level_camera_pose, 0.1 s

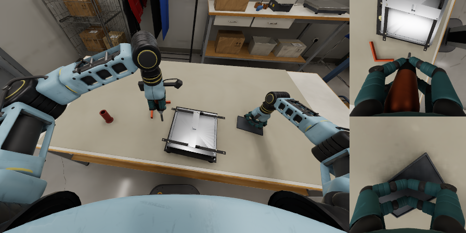R 478 622 377, 0 100 -1, 53 -1 -85, 0, tips 19 -5 108, 19 5 108, -19 4 108, -19 -5 108. L -64 363 307, 3 100 7, 0 7 -100, 4, tips 21 10 128, 19 -10 129, -19 -2 129, -19 8 130. Base. Head 0 55. Camera 629, 0 82 57, 100 0 0
R619656344500600499553499415000t500500500i500500500m500500500r500500500 L484591327503600507500507400004t500500500i500500500m500500500r500500500 B500500500 E500500

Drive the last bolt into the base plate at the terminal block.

R620658344500600499553499415000t500507494i500489491m500490492r500510492 L484591327503600507500507400000t497485492i500526484m500526481r500469479
